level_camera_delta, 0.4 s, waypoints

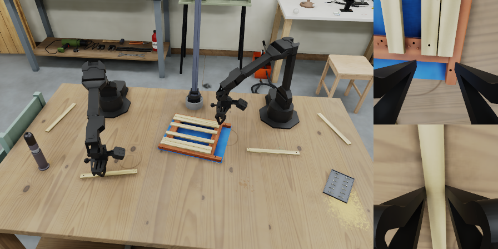R -369 990 793, 0 100 1, -10 -1 99, 21. L 175 942 1093, -1 100 -1, 29 1 96, 46. Camera 1005, 0 66 75, 100 0 0

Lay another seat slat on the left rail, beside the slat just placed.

R545447514511536481496 L500500500500500500500
